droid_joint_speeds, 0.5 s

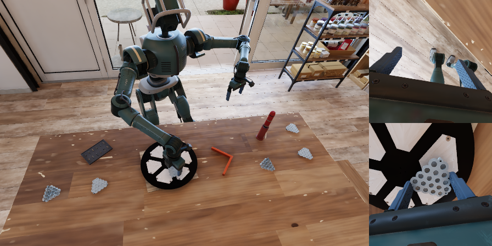R joints 86 41 -102 66 -87 75 -74, 569 -312 65, 0 0 -100, 99 16 0, 74. L joints 85 65 -85 117 -92 90 -128, 401 281 151, 0 -1 -100, 1 -100 1, 110. Torso joints 354. Base. Camera 975 -588 983, -51 42 -75, 60 80 4

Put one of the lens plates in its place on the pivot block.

[0.00, -0.01, 0.00, -0.01, 0.00, 0.01, 0.00, 0.37, 0.00, 0.01, 0.00, -0.01, 0.00, -0.01, -0.01, 0.00, 0.000, 0.010, 0.015, 0.050]
